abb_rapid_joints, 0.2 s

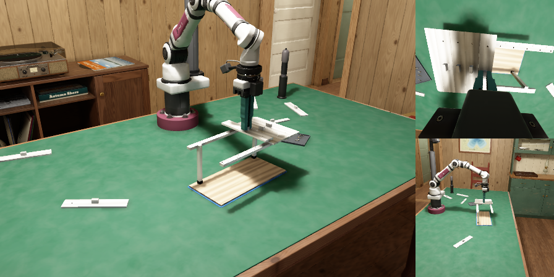R joints 6 42 72 -23 79 -36, 487 -55 168, 0 0 -100, 12 -99 0, 7. Camera 1231 -710 570, -75 52 -41, 57 82 0
MoveAbsJ [6.4,41.6,71.7,-22.7,79.0,-36.0], vmax, fine, tool0;
g_MoveTo 6.9;

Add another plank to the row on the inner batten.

MoveAbsJ [6.5,42.3,72.8,-21.4,76.4,-35.9], vmax, fine, tool0;
g_MoveTo 0.0;
